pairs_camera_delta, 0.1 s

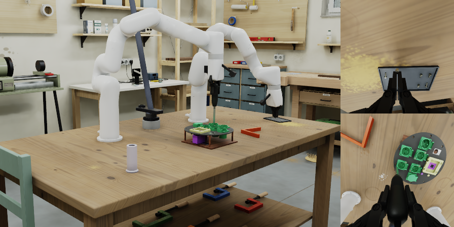R 224 -120 2037, 0 99 16, -51 14 -85, 31. L 636 -2 2470, 10 97 23, -46 -16 87, 2. Camera 498, 0 -98 -18

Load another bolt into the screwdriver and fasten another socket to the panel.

R: position x=+0 y=+3 z=+1 rotation rx=-0.1 ry=+0.1 rz=-0.1 grip=-31 | L: position x=-30 y=+0 z=-39 rotation rx=-3.5 ry=-1.1 rz=+5.9 grip=-2
